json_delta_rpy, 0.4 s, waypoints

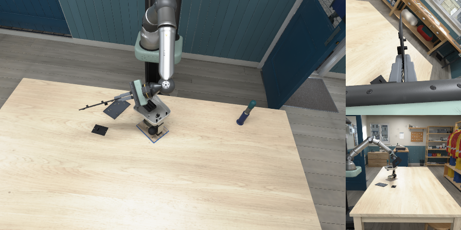R 678 -66 1093, 25 -93 -27, -66 -37 66, 3. Base. Camera 1219 150 1788, -57 4 -82, -7 99 9

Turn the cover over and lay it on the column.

{"arm": {"position": {"x": -30.9, "y": 62.1, "z": -3.4}, "rotation": {"roll": 7.9, "pitch": -30.3, "yaw": -5.7}, "grip": 0.00}}
